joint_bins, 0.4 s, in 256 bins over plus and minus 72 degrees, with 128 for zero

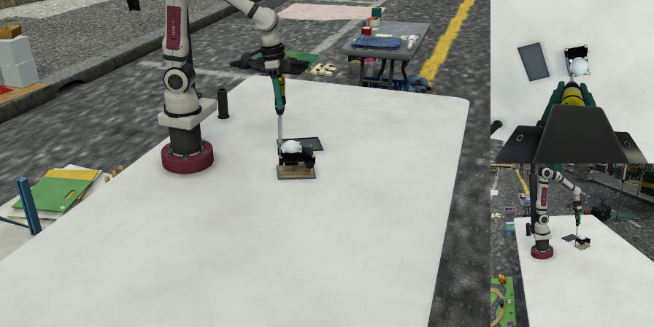R joints -14 -1 125 -15 55 -11, 303 72 982, 15 3 -99, 17 -99 0, 31. Camera 815 -1242 1535, -39 79 -47, 91 42 -4

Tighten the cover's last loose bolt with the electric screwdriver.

128 129 130 129 125 129 1
